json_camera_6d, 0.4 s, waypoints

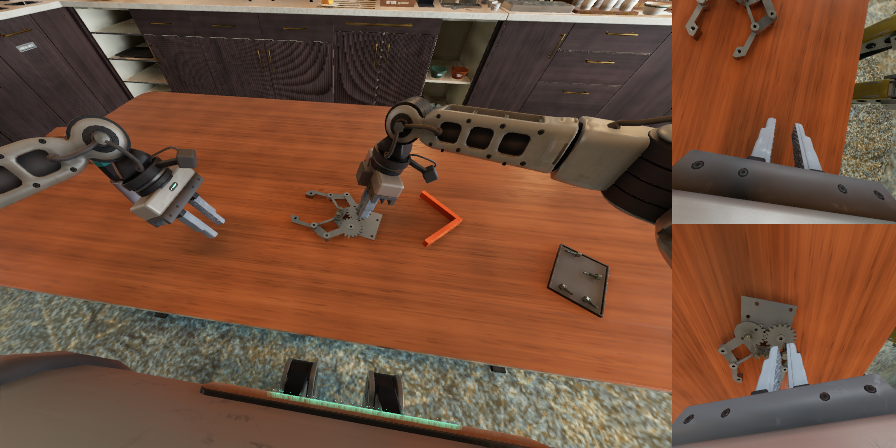R 64 -33 510, -25 63 73, 8 77 -63, 10. L -255 4 466, 42 60 68, -14 78 -61, 24. Base. Head 8 52. Camera 1233, 0 -62 -79
{"right": {"position": [0.064, -0.033, 0.510], "rotation": [0.964, 0.103, 0.245, 0.079, 0.769, -0.634], "gripper": 0.010}, "left": {"position": [-0.255, 0.004, 0.466], "rotation": [0.896, -0.164, -0.412, -0.137, 0.781, -0.609], "gripper": 0.024}, "base": [0.000, 0.000, 0.000], "head": [0.138, 0.908]}

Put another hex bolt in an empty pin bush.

{"right": {"position": [0.048, -0.023, 0.533], "rotation": [0.948, 0.116, 0.297, 0.097, 0.782, -0.616], "gripper": 0.000}, "left": {"position": [-0.255, 0.004, 0.466], "rotation": [0.896, -0.163, -0.412, -0.137, 0.782, -0.608], "gripper": 0.024}, "base": [0.000, 0.000, 0.000], "head": [0.138, 0.907]}
